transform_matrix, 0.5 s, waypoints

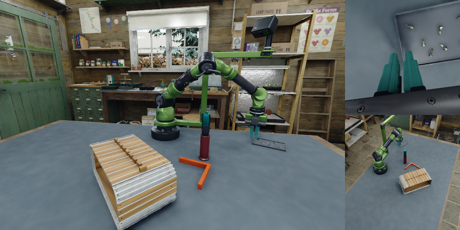R 12 484 40, -8 4 -100, 39 92 0, 11. Camera 864 198 366, -95 -17 -26, -18 98 0
matrix: -0.917 0.391 -0.077 0.012 0.390 0.920 0.035 0.484 0.085 0.003 -0.996 0.040; gripper: 0.011

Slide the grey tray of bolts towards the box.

matrix: -0.920 0.383 -0.077 0.011 0.382 0.924 0.035 0.484 0.085 0.003 -0.996 0.016
